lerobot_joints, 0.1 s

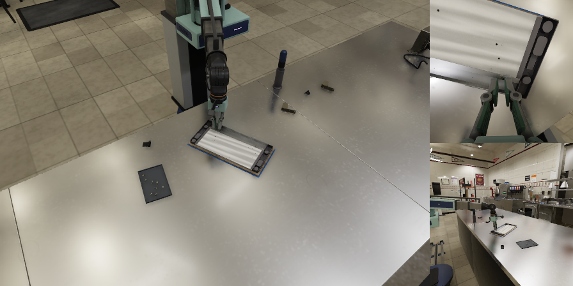R joints 29 86 95 95 -2 -79 19, 637 -335 799, 8 -9 -99, -74 -67 0, 11. Torso joints 580. Base. Camera 1354 -819 1647, -56 37 -74, 56 83 -1
{"j1.pos": 29.0, "j2.pos": 86.0, "j3.pos": 95.2, "j4.pos": 95.2, "j5.pos": -2.1, "j6.pos": -79.3, "j7.pos": 19.1, "grip.pos": 12, "t1.pos": 580.0, "forward.pos": 0.0, "left.pos": 0.0, "turn_left.pos": 0.0}

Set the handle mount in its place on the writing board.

{"j1.pos": 28.9, "j2.pos": 86.7, "j3.pos": 94.5, "j4.pos": 94.5, "j5.pos": -2.1, "j6.pos": -79.9, "j7.pos": 19.2, "grip.pos": 12, "t1.pos": 580.0, "forward.pos": 0.0, "left.pos": 0.0, "turn_left.pos": 0.0}
